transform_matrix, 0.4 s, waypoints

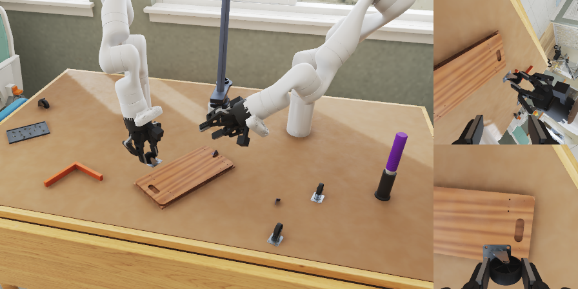R 497 -120 130, -1 16 -99, 87 -48 -8, 38. L 468 76 225, 0 -81 -59, 51 -51 70, 54. Camera 1430 303 868, -80 -18 -57, -22 98 0
right matrix: 0.484 0.875 -0.006 0.497 0.864 -0.477 0.163 -0.120 0.140 -0.084 -0.987 0.130; gripper: 0.038
left matrix: 0.860 0.510 0.000 0.468 0.300 -0.506 -0.808 0.076 -0.412 0.695 -0.589 0.225; gripper: 0.054

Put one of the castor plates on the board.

right matrix: 0.576 0.818 -0.003 0.500 0.818 -0.576 0.000 -0.142 -0.001 -0.003 -1.000 0.092; gripper: 0.025
left matrix: 0.987 0.160 0.002 0.470 0.096 -0.582 -0.808 0.075 -0.128 0.797 -0.590 0.234
